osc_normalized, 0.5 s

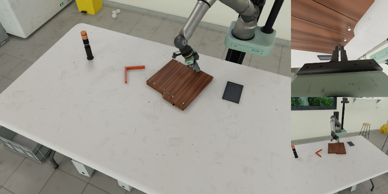R 550 -185 818, -11 53 -84, -98 -21 0, 6. Base. Camera 1635 2 1849, -56 -29 -77, -42 91 -3

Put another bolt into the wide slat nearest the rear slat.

[0.002, -0.004, -0.026, 0.000, 0.000, 0.000, 1.00, 0.000, 0.000, 0.000]
